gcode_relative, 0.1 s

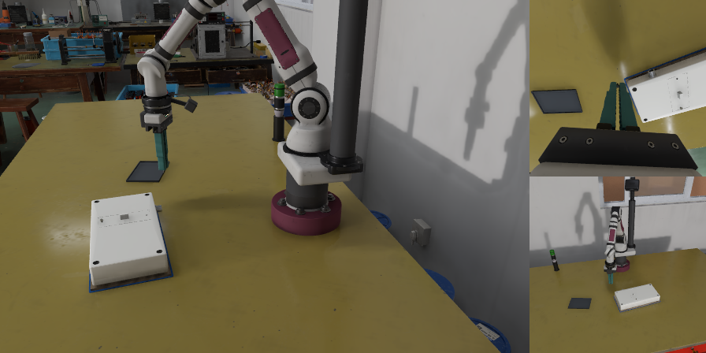R 330 -144 876, 0 -1 -100, 37 93 -1, 5. Camera 314 918 1303, -20 -89 -41, -97 22 0

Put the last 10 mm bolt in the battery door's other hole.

G91 G1 X5.1 Y16.1 Z-2.4 A-0.1 B0.2 C9.7 S0.0
